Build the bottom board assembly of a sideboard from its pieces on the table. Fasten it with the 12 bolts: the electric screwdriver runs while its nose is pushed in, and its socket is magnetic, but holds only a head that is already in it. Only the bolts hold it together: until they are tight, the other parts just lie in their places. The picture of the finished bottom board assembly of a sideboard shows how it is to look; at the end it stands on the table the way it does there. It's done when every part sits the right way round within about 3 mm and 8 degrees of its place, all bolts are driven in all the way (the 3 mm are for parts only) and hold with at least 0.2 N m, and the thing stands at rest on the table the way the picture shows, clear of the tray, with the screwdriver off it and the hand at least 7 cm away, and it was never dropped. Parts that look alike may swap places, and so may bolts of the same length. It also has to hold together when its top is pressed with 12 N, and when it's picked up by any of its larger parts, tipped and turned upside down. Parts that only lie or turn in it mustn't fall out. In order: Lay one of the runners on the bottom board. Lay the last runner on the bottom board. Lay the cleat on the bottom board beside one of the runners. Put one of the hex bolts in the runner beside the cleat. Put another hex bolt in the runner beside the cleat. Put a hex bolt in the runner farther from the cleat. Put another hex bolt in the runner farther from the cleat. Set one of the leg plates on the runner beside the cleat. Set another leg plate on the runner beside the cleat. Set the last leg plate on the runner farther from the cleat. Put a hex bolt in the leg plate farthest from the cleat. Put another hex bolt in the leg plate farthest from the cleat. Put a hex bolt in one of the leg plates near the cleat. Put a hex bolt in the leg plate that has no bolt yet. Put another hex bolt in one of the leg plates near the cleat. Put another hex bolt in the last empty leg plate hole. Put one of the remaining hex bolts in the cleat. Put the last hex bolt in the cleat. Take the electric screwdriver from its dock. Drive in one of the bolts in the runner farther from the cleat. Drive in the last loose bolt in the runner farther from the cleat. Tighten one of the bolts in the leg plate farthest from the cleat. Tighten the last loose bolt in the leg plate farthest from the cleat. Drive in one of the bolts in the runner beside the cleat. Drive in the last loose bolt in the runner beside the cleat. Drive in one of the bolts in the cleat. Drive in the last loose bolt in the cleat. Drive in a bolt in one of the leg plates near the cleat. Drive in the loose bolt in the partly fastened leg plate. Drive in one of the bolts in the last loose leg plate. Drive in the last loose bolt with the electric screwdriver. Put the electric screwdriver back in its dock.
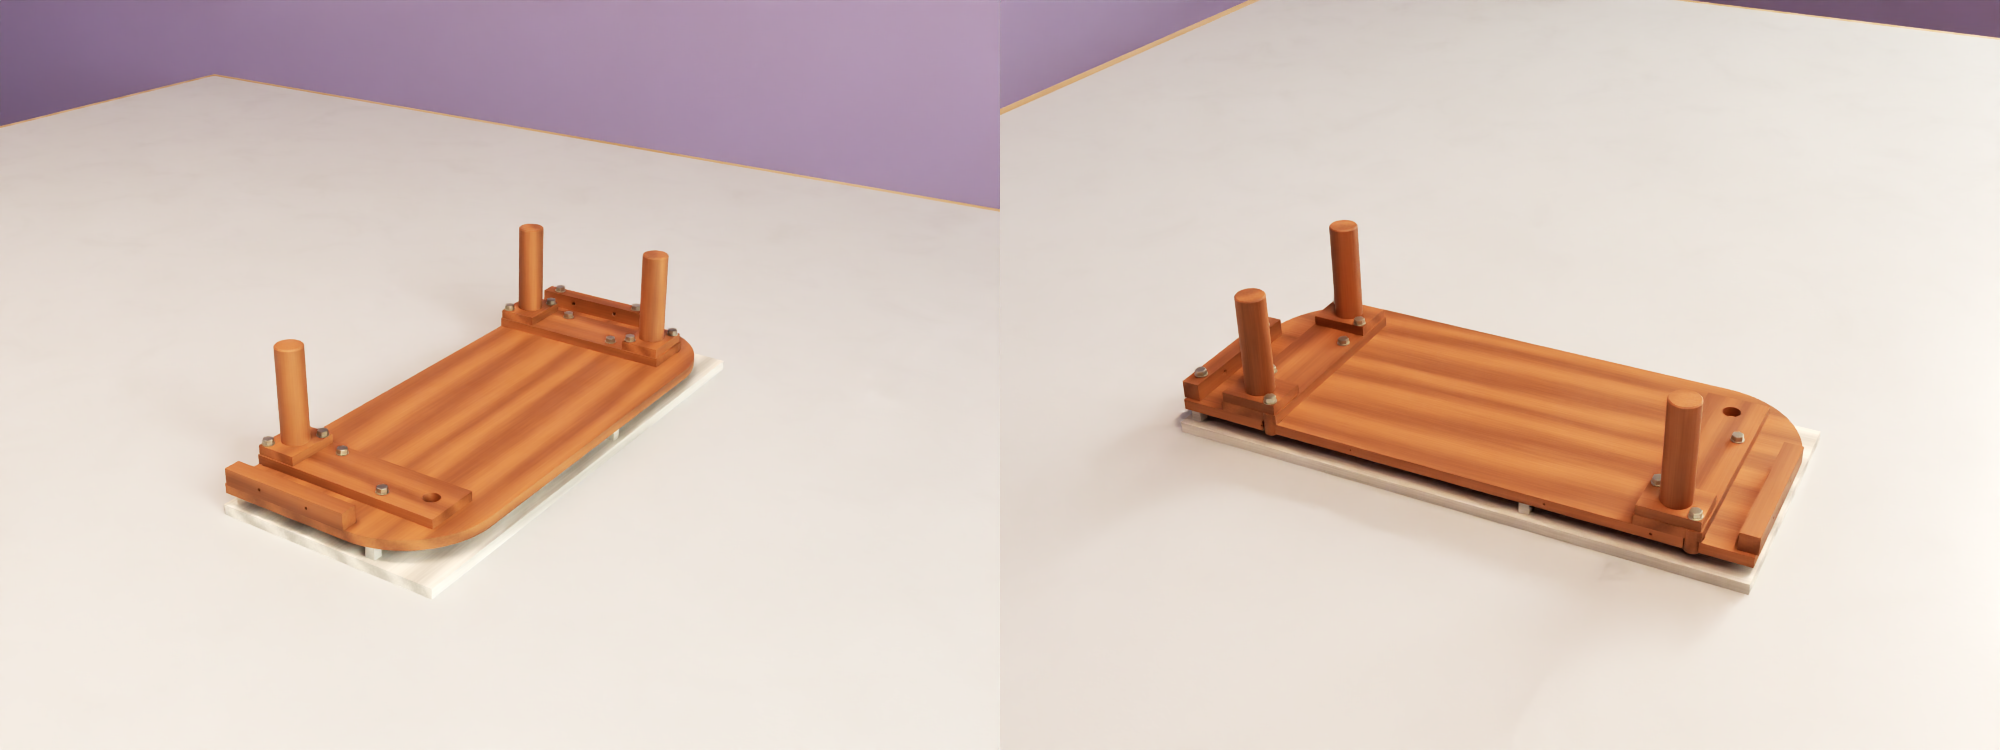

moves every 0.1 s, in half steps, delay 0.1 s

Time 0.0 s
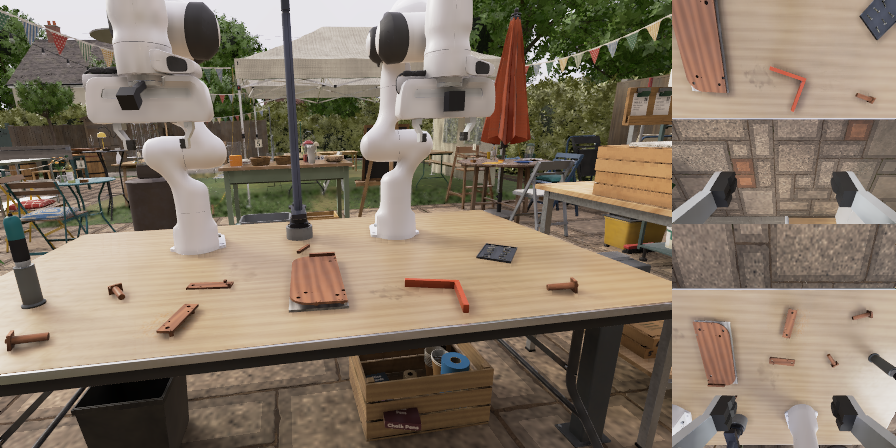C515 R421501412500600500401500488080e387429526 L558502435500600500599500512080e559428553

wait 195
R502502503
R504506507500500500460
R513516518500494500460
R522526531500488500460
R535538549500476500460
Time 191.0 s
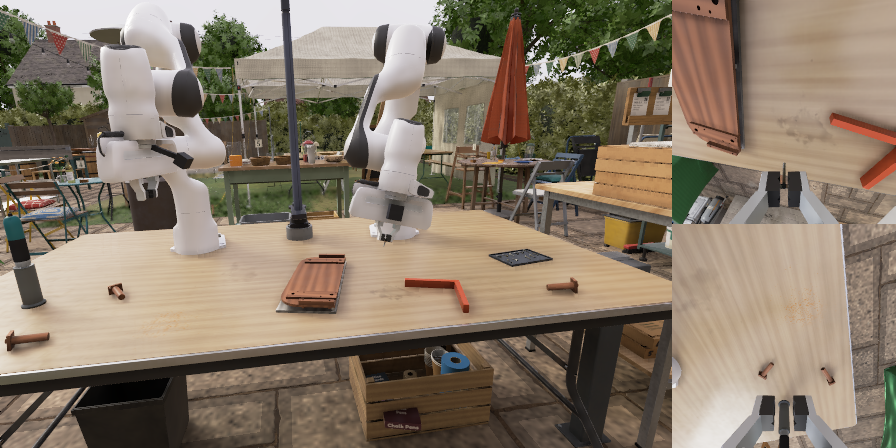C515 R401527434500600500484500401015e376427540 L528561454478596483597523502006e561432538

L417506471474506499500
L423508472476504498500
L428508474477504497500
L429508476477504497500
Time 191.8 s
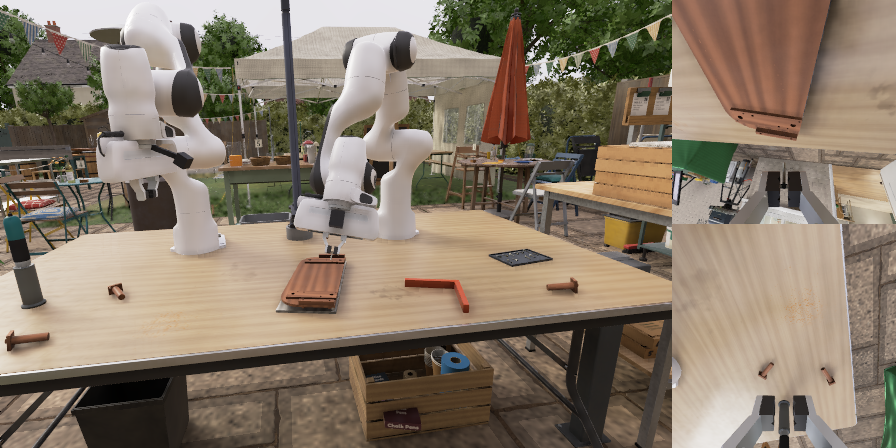C515 R401527434500600500484500401015e376427540 L496565443480587455598517489006e537441527

L426530479
L445534483492500498500
L468532488
R500500500 L483528494
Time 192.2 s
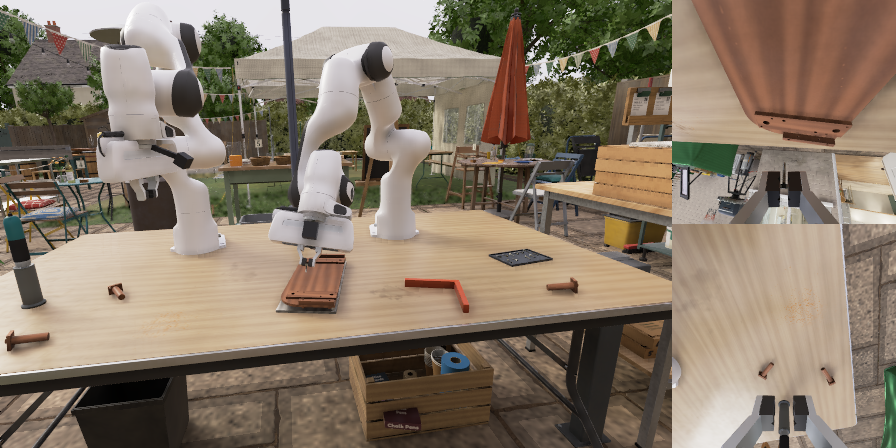C515 R401527434500600500484500401015e376427540 L482571439482584449598514487006e521449526

L494520497
L500514500
hold
hold
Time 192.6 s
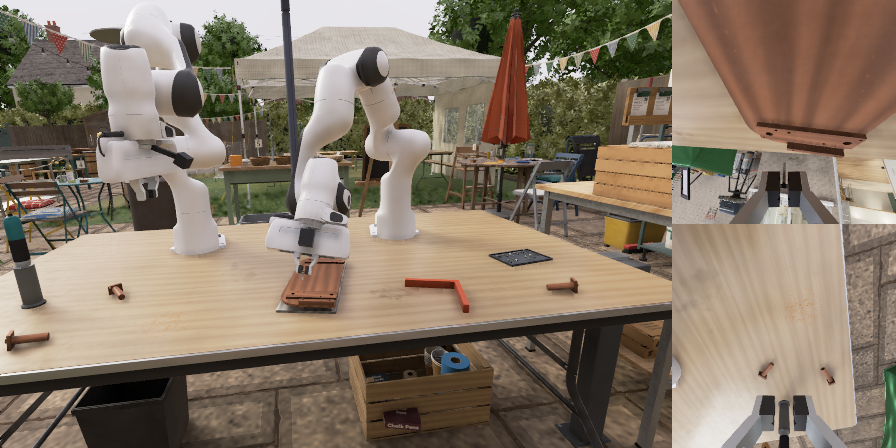C515 R401527434500600500484500401015e376427540 L481574439482584449598514487006e518453524

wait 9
L500502500
L500506500
L500512500501500502500
L500520500
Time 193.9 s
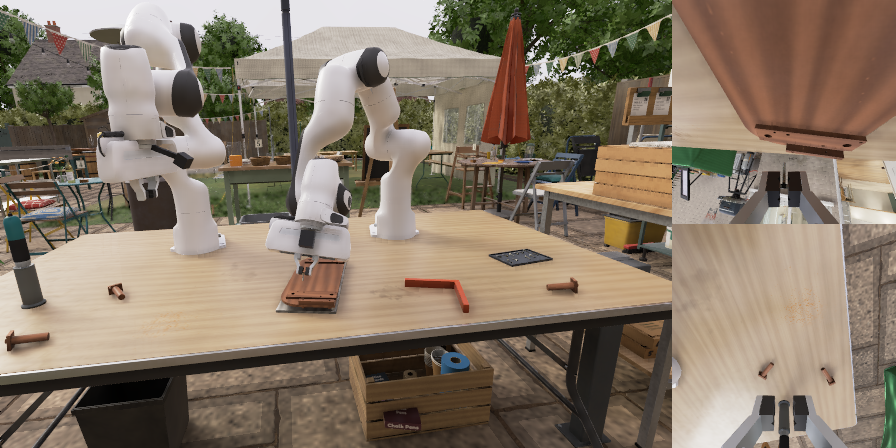C515 R401527434500600500484500401015e376427540 L481575439482584449598514487006e518454524

L500526500499500503500
L501526502
L503524501
L502516499
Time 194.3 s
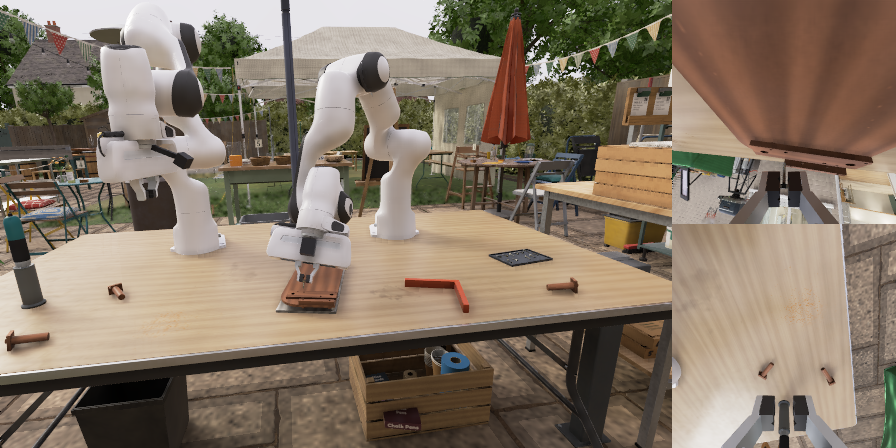C515 R401527434500600500484500401015e376427540 L481580439480583448598515487006e517457520

L500512500
L500506500
L498504501
L500502500
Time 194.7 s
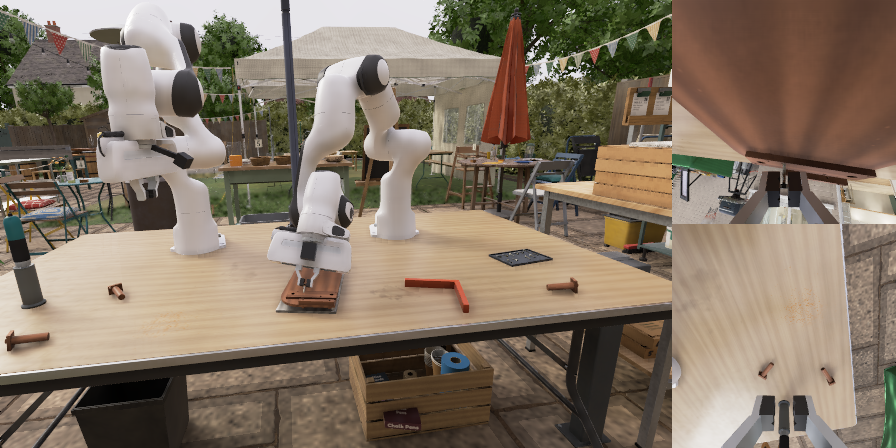C515 R401527434500600500484500401015e376427540 L481583439480583449598515487006e517459519

L500502500
hold
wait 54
L500502500
L500504500
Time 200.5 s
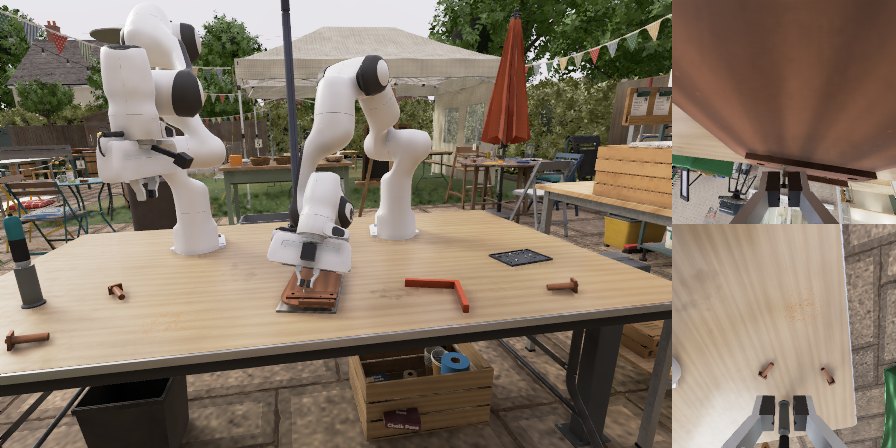C515 R401527434500600500484500401015e376427540 L481583439480583449598515487006e517459518

hold
L500502500
hold
L500502500500500500514
L500500500500500500505
